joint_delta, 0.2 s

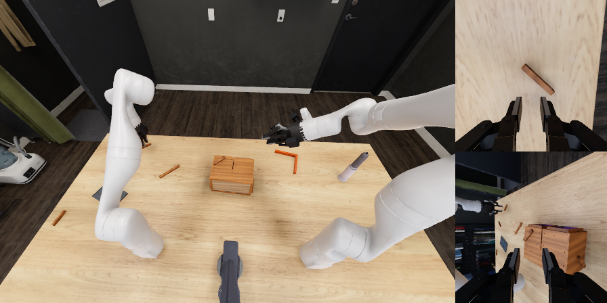R joints -25 7 -18 125 -64 55 42, 422 -142 1063, 27 74 -62, 0 -64 -77, 30. L joints 1 55 45 79 -41 63 -33, 590 539 827, 0 0 -100, 99 -12 0, 25. Camera -83 4 1581, 64 4 -77, 6 -100 0

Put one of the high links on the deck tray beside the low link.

R500500500499501500499499 L508515523488477513383500
